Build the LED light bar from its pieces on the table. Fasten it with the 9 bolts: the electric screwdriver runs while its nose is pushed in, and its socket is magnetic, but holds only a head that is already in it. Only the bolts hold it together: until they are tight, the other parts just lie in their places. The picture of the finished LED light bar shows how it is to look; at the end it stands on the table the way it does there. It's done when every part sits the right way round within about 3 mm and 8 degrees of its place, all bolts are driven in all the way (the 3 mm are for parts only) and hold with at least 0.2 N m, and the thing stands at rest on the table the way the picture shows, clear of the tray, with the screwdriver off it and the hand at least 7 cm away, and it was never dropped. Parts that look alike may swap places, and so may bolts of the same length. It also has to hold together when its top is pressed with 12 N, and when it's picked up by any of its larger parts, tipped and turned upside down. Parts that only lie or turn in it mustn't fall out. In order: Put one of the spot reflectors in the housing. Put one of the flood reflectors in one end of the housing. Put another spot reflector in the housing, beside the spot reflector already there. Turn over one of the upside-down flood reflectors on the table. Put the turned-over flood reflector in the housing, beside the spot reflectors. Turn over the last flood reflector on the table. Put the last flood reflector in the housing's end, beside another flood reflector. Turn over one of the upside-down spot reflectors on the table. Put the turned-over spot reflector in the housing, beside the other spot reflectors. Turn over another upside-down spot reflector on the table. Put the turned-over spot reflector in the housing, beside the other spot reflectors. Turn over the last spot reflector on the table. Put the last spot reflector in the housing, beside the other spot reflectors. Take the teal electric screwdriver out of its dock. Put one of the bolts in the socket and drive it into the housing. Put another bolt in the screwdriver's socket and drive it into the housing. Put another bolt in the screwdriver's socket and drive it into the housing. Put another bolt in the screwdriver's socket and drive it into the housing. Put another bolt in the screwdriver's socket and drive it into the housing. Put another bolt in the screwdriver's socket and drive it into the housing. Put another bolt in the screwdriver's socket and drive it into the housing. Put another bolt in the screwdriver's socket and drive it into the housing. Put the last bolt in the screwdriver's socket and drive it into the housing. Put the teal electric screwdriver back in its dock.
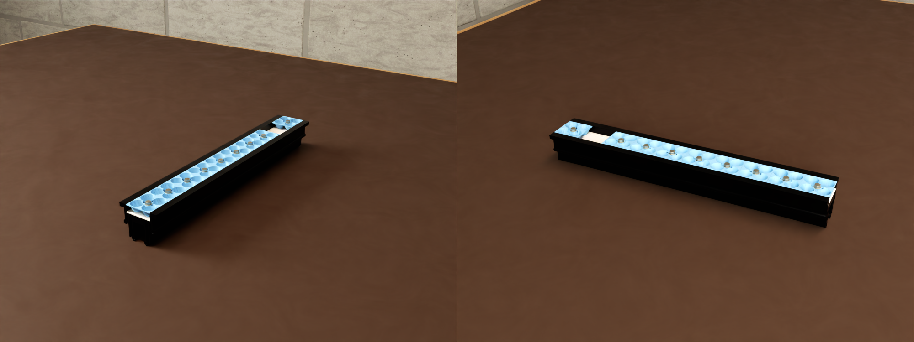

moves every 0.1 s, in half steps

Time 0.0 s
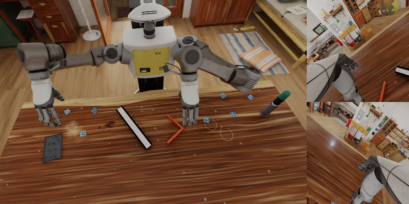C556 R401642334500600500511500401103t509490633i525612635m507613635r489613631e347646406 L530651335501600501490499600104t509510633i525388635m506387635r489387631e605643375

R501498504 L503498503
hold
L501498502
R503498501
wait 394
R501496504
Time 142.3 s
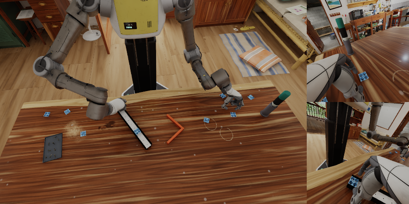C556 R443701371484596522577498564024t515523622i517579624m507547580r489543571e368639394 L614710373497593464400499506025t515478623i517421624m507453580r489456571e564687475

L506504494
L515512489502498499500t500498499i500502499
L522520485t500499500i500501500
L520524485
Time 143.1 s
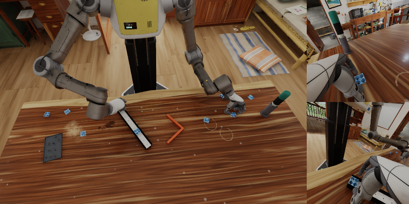C556 R443701371484596522577498564024t515523622i517579624m507547580r489543571e367639394 L619717369497594465400499505023t515476623i517422624m507453580r489456571e566687471

hold
hold
Lt501496500i501504500
Lt501493500i501507500
Lt501495500i501505500
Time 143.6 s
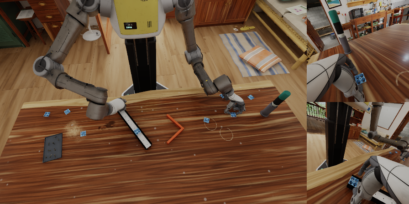C556 R443701371484596522577498564024t515523622i517579624m507547580r489543571e367639394 L619717369497594465400499505018t516473623i518426624m507453580r489456571e566687472

Lt501495500i500505500
Lt500498500i500502500
Lt500497499i500503499m500500499r500500499
Lt500496499i500503499m500500496r500500497
Lt501495499i501505499
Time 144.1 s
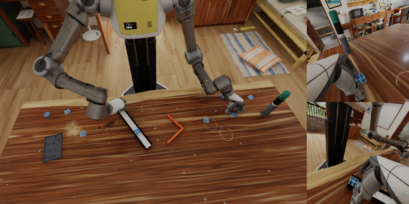C556 R443701371484596522577498564024t515523622i517579624m507547580r489543571e367639394 L619717369497594465400499505012t516469622i518429623m507453577r489456569e566687472

Lm500500497r500500497
L500498500t500496499m500500497r500500497
L500496500t500496499i500503499m500500497r500500497
L500492500t500496499m500500497r500499497
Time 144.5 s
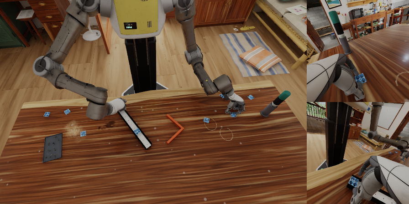C556 R443701371484596522577498564024t515523622i517579624m507547580r489543571e367639394 L619716369497594465400499505011t517469622i518430624m507453574r489456566e566687471

L501482502t500496499m500500498e510494497
L501472504t500496499
L501476504t500497499m500500499
L501486502t500497499r500499499
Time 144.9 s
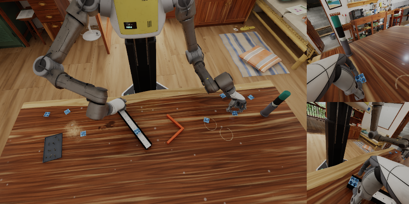C556 R443701371484596522577498564024t515523622i517579624m507547580r489543571e368639394 L619712369497594465400499505011t517468622i518430624m507453572r489455564e567686471

Lt500497499
L498498501t500497499
Lt500497499
Lt500497499
Lt500497499
Lt500497499
Lt500497499
Lt500497499
Lt500497499
Lt500497499
Lt500497499
Lt500497499
Lt500497499
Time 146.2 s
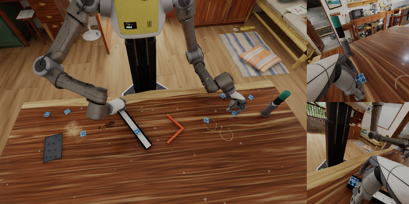C556 R443701371484596522577498564024t515523622i517579624m507547580r489543571e368639394 L619712369497594465400499505011t517468622i518430624m507453572r489454563e567686471

Lt500497499
Lt500497499
Lt500497499
Lt500497499
Lt499497499
Lt499497499i501504498
Lt499497499
Lt499497499
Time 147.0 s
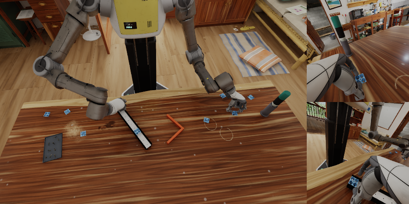C556 R443701371484596522577498564024t515523622i517579624m507547580r489543571e368639394 L619712369497594465400499505011t516469622i518431623m507453572r489454563e567686471

Lt499496500
Lt499496499i500503499
Lt499496499
Lt499496499
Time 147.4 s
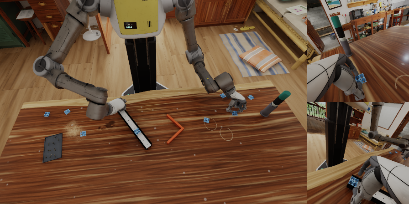C556 R443701371484596522577498564024t515523622i517579624m507547580r489543571e368639394 L619712369497594465400499505011t516469622i518430623m507453572r489454563e567686471

Lt499496499
Lt499496499
Lt499496499
Lt499496499
Lt499496499
Lt499496499
Lt499496499
Lt499496499
Lt499496499
Lt499496499
Lt499496499
R490498501 L496492501500502500500t499496499
R475498502500496500500 L492484501500506500500t499496499
R450496501501490502500 L478472497500512500500t499496499
